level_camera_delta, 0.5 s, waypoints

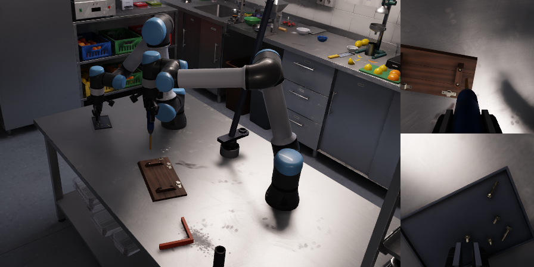R -525 1092 2043, -5 100 1, -10 1 -99, 11. L -181 860 1648, -1 100 0, -50 -1 87, 32. Camera 1892, 3 50 87, 100 -5 0

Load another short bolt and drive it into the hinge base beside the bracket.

R498500501498499495498 L500499500500500500490
